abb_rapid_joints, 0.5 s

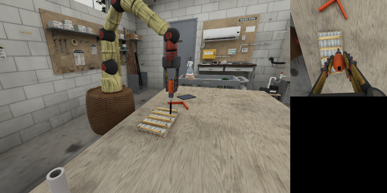R joints 10 3 27 100 0 50 84, 534 -86 958, 2 0 -100, 100 -8 2, 33. Torso joints 141. Base. Camera 712 -817 1141, -41 86 -29, 91 42 -3
MoveAbsJ [9.8,2.7,27.2,99.6,0.2,49.5,84.5], vmax, fine, tool0;
g_MoveTo 33.5;
Set_torso [140.7];
Set_base [0.0,0.0,0.0];

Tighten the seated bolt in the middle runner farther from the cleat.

MoveAbsJ [10.2,2.6,27.0,99.5,0.2,50.0,84.2], vmax, fine, tool0;
g_MoveTo 24.0;
